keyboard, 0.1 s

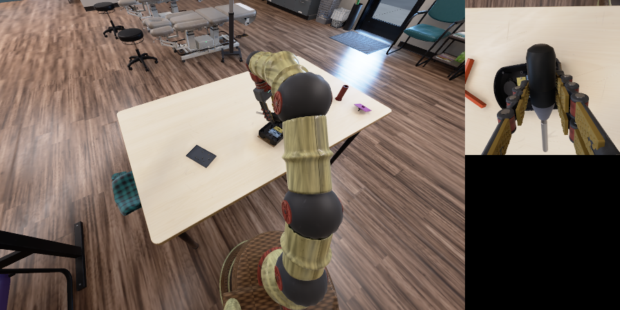R 207 584 674, 40 91 -8, -73 27 -63, 36. Base. Camera 793, 0 81 59, 100 0 0

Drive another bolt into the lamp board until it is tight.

> a22 s7 i1 e5 j2 x36
